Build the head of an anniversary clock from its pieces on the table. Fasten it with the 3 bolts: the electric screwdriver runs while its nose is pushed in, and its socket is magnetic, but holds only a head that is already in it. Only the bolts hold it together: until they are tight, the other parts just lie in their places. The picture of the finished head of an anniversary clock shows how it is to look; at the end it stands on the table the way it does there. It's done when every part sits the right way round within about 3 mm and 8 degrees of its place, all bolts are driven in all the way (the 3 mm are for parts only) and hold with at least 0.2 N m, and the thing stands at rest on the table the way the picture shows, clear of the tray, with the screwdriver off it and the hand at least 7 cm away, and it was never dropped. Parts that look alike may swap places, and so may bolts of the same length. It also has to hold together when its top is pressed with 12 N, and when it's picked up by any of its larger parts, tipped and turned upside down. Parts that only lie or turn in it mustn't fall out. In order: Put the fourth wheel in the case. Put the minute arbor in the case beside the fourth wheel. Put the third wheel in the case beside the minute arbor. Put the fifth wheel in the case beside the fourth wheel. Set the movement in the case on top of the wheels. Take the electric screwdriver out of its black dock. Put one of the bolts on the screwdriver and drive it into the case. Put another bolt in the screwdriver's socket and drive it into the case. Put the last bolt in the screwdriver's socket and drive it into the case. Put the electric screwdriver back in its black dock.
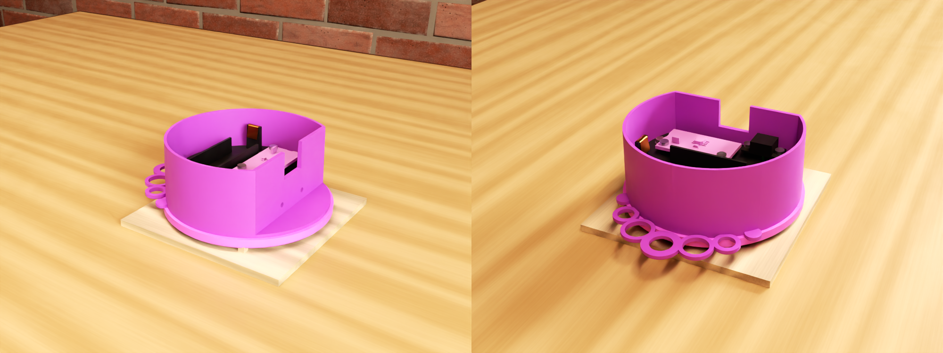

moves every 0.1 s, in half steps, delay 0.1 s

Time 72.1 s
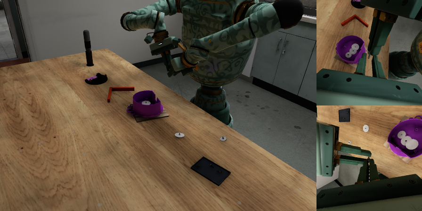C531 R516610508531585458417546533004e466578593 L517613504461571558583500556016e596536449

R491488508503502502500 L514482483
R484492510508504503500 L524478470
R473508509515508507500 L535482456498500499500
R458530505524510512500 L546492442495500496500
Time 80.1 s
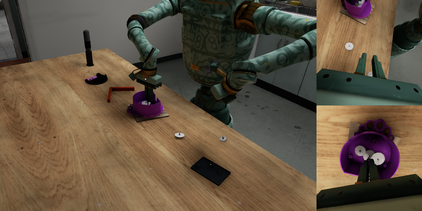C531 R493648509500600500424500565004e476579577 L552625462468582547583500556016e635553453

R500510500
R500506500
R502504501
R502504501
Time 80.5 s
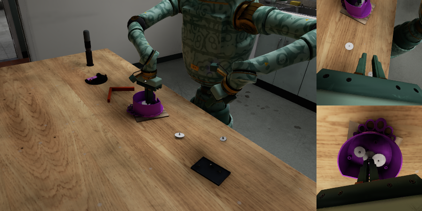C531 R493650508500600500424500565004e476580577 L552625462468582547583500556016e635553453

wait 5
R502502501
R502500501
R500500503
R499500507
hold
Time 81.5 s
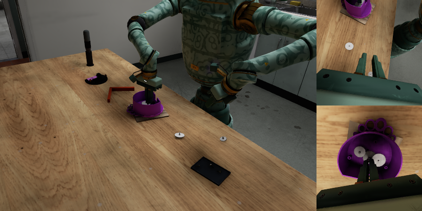C531 R493650509500600500424500565004e476580577 L552625462468582547583500556016e635553453

R499500504
R499500502
R500500500
hold
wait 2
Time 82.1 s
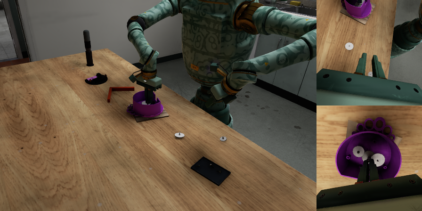C531 R493650509500600500424500565004e476580577 L552625462468582547583500556016e635553453

R502500501
hold
hold
R500500500
hold
R500502500
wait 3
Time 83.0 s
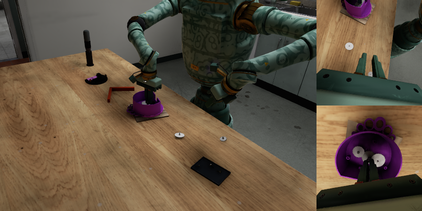C531 R493651509500600500424500565004e476580577 L552625462468582547583500556016e635553453

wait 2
Re496464492
hold
R500502500
R502510501
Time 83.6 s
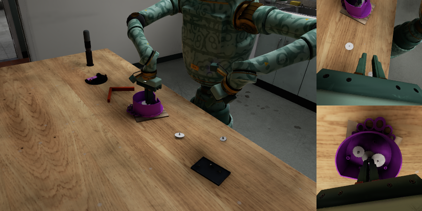C531 R493651509500600500424500565004e476576576 L552625462468582547583500556016e634553453

R500512500
R500512500
R500508500
R500506500
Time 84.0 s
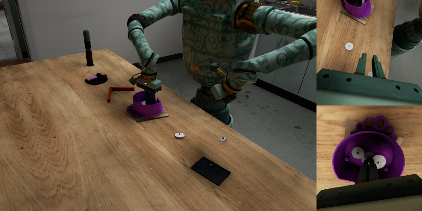C531 R493654509500600500424500565004e476577576 L552625462468582547583500556016e635553453

R500504500500494500500
R499504502500486500500
R499504502500482500500
R499504502500482500500
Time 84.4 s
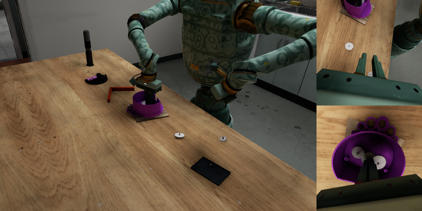C531 R493654509500600500420500560004e476577576 L552625462468582547583500556016e635553453

R499504502500482500500
R499504502500482500500
R500500500498482499500
R499498502497482500500
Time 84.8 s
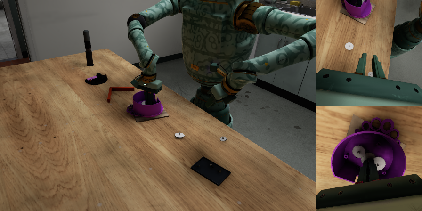C531 R492654509500600500413500549004e476577576 L552625462468582547583500556016e635553453

R499498502500482500500
R499500502500484500500
R499500502500484500500
R499500502500484500500
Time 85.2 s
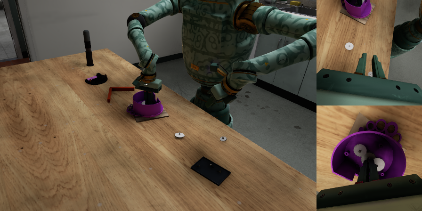C531 R492654509500600499407501538004e476576576 L552625462468582547583500556016e635553453

R500502500500488500500 L500500500
hold
R500500500
R500498500
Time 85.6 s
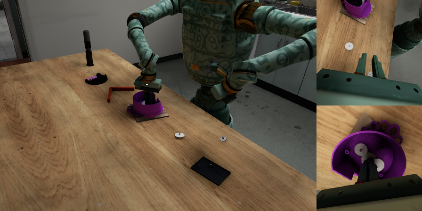C531 R492654509500600500405500531004e476576576 L552625462468582547583500556016e634553453

hold
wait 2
R500498500500500500500
Re501480493
hold
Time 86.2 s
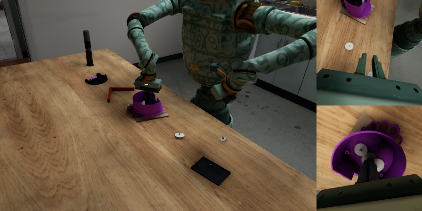C531 R492654509500600500405500532004e476574575 L552625462468582547583500556016e634553453

hold
R502498501
hold
hold
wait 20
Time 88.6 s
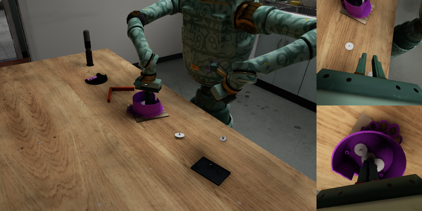C531 R492654509500600500405500532004e476573575 L552625462468582547583500556016e634553453

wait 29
R502498501500500500514
R502498501500500500507
hold
hold
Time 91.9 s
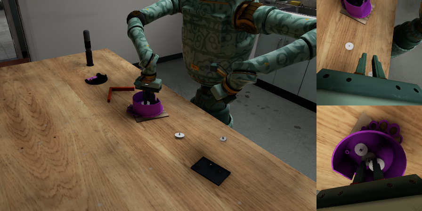C531 R492654509500600500405500532013e476573575 L552625462468582547583500556016e634553453

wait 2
L502498501
R500496500 L500482500
R500492500 L499464502
R500478500 L499468502
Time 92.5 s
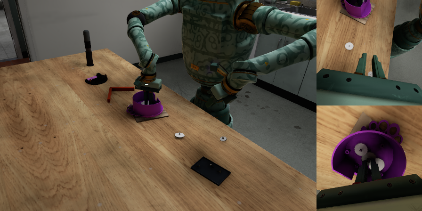C531 R492654509500600500405500532011e476573575 L552624462468582547583500556016e635553453

R499462502
R500444500
R502430501
R502432501
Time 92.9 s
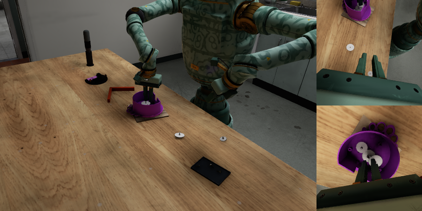C531 R492647509500600500405500532011e474568575 L552620462468582547583500556016e636554454

R502450501 L502498501
R500474500
hold
hold
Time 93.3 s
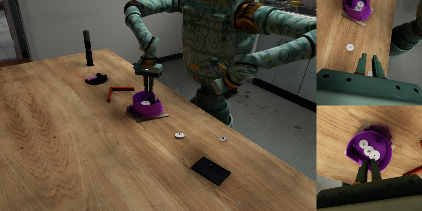C531 R492636509500600500405500532011e473561576 L552620462468582547583500556016e636554454

hold
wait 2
L503500500
L506500499
L508502496498500499500
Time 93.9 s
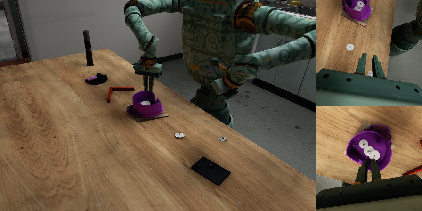C531 R492636509500600500405500532011e473561576 L552620462468582547583500556016e637554454

L512504494497500498500
L517508495
L518510497497500498500
L518512497497502498500
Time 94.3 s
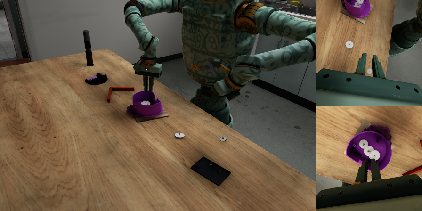C531 R492636509500600500405500532011e473561576 L555622461469583546583500556016e639558456

L517512498497504498500
L516518500498504496500e508528506
L512520504498506496500e505540507
Re502500501 L507522508497508498500e501546506
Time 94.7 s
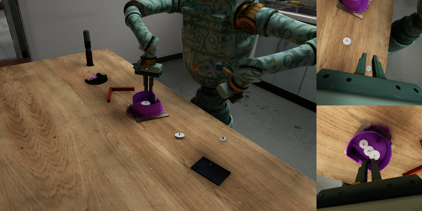C531 R492636509500600500405500532011e472562576 L559625461473585545584499554016e641564457

L498520512494512498500
L493524518494514498500
L482528519494516498500e473554496
L473520517492520497500e465546493
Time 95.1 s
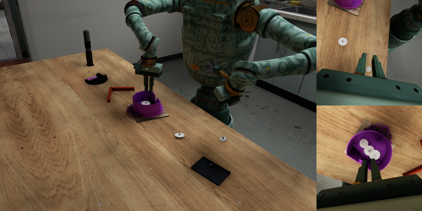C531 R492636509500600500405500532011e473562576 L558629463477586545588499547016e640571457

L468516518490524497500e455540489
L464512520487524497500e449534487
L459506516481526498500e444526486
L454502512478528498500e438518484
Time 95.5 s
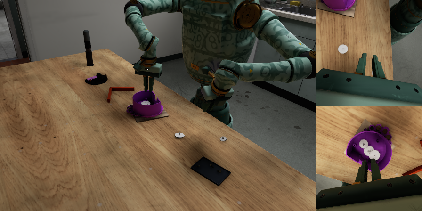C531 R492636509500600500405500532011e473562576 L550633467487590541595500531016e631580455

L453496508477528497500e435510482
L452492505474528497500e433502482
L454486499473526499500e434492483
L455482495471526498500e437484486
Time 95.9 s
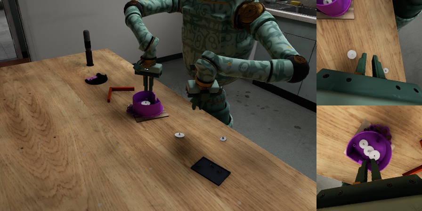C531 R492636509500600500405500532011e473562576 L540632468495597526599502510016e617582452

L458478492468524498500e439480487
L462474487468522498500e443476488
L466474485470518499500e451474491
L468472485473516499500e457472493
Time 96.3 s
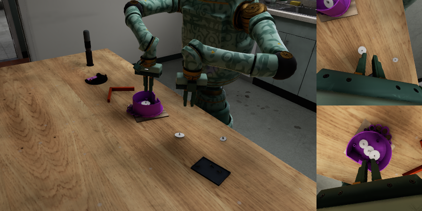C531 R492636509500600500405500532011e473562576 L532628466500600504600501493016e604578449

R502498501 L474474484476514498500
L478476485478512498500e470476496
L483480489482508501500
L488484493487506500500
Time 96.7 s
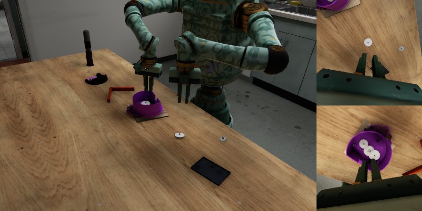C531 R492636509500600500405500532011e473562576 L526623463500599487599498483016e595573448

L492490497493504499500e490488497
hold
hold
hold
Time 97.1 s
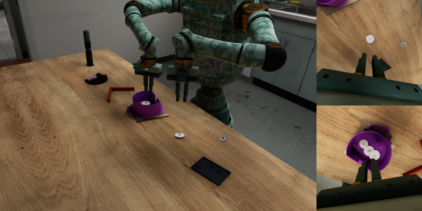C531 R492636509500600500405500532011e473562576 L525621462500598482598497481016e593571448

hold
hold
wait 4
L502500501500500500497
L502512501
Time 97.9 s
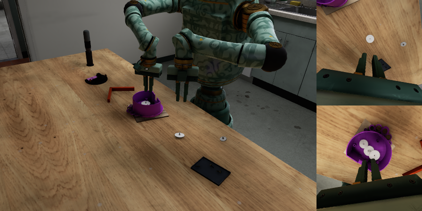C531 R492636509500600500405500532011e473562576 L525621462500598482598497481016e593571448

L502528501
L500556503
L501580506499500502500
L501592506
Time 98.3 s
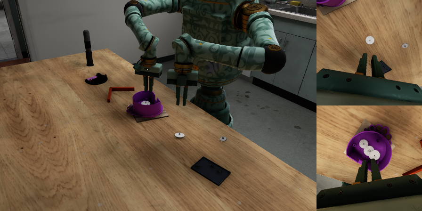C531 R492636509500600500405500532011e473562576 L525627462500598483598497481013e593574448

L500590503
L501570498
L502546497
L501522498
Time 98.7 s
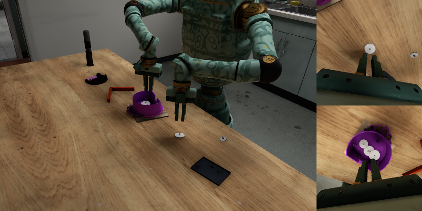C531 R492636509500600500405500532011e473562576 L525645463500598482598497481013e593583451

L500508500
hold
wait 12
L502500501
L502508497
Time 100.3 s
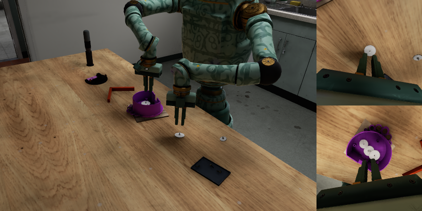C531 R492636509500600500405500532011e473562576 L525648462499598482598498481013e594585451

L502520494
L503534492
L503540492
L502538494
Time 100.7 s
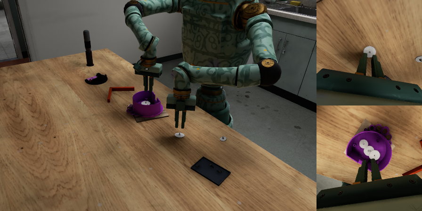C531 R492636509500600500405500532011e473562576 L525652461499598482598497481013e594586452

L501528496
L501516496
L501508498
hold
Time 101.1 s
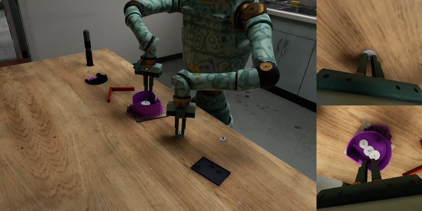C531 R492636509500600500405500532011e473562576 L525659460499598482598497481013e594589453

L500500500500500500487
L500498500
hold
hold
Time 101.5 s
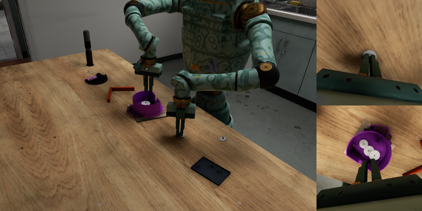C531 R492636509500600500405500532011e473562576 L525659460499598482598497481005e594589453

hold
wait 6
Le504512508
hold
hold
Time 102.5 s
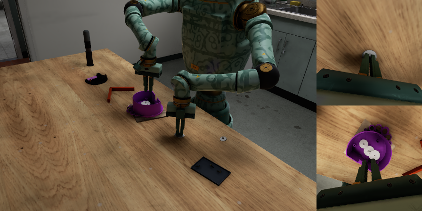C531 R492636509500600500405500532011e473562576 L525659460499598482598497481005e595590454

hold
hold
hold
hold
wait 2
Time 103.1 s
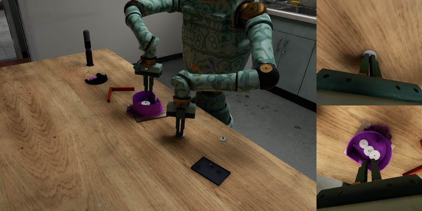C531 R492636509500600500405500532011e473562576 L525659460499598482598497481005e595591454

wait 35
L500496500
L500492500
L500482503
L499472504502500501500
R499498504497502498500 L495462516508496506500
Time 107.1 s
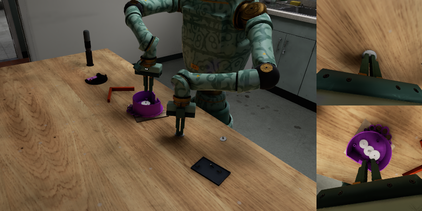C531 R492636509500600500405500532011e473562576 L525657460499598482598498481005e595590454

R501496508492506494503 L489456530515492510500
R501490518484510488500 L481454549528488517500
R499486530477516481495 L475454567538484523500
R497482539470522473500 L470456579546480526500
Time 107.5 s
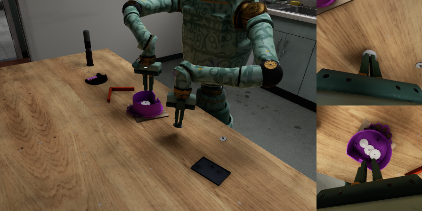C531 R492635511504600494407506535014e469563581 L523649466492599493599507487005e597587452

R498476544463526466500 L466458588552478528500
R497472549462528462500 L465458589554478528500
R497472552461528456500 L465456589557478525500
R497472552462526454500 L467454589558480523500
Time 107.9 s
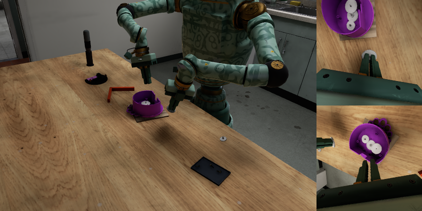C531 R491630520522592467419536546008e460571607 L516640483473593525596526508005e602588453

R494470552463524453500 L469452590559482522500
R496468553466522450500 L470450589561484520500
R496468553467520448500 L470448586562486516500
R495466555468518447500 L470448586563488514500
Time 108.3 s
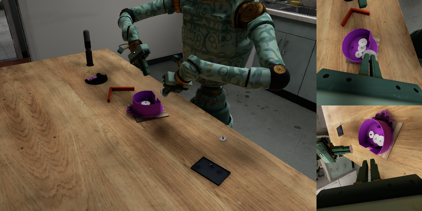C531 R491623532543565437450575543008e463584642 L509629504454567558588530536005e605594456

R494464556468516447500 L470448586563490514500
R494464556470512445500 L471448584564494513500
R492464555469510442500 L471448582565496511500
R494466546472508449500 L470454579559498509500
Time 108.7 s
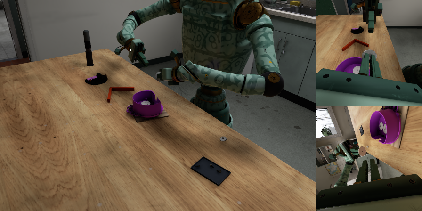C531 R489617542553535423481594530008e470589656 L504620519446537576584520550005e604602461

R498472532475506457500 L470462573548498507500
R507478513482502468500 L473472563536498506500
R512486497487500477500 L479482549523500503500
R514492488493500487500 L483490535512500502500
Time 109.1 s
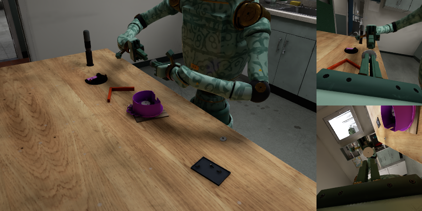C531 R489611550555505417512598514008e478595664 L498611535444505583583504556005e598614472

R511498486 L488496521504500501500
R509500489 L494498511
hold
hold
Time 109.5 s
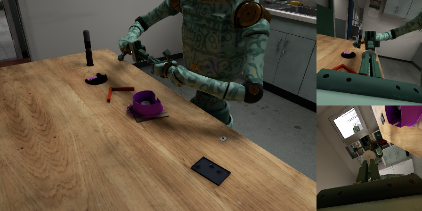C531 R491610547555499417518598511008e479598662 L495610540444500583583502556005e595617475

R502498501 L502500501
hold
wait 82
R504500495
R509500492
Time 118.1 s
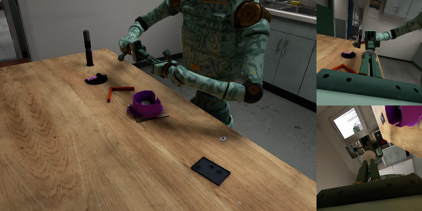C531 R491610547555499417518598511008e479598662 L495610540444500583583502556005e595617475

R515500484
R517500478
R516500480
R511500486
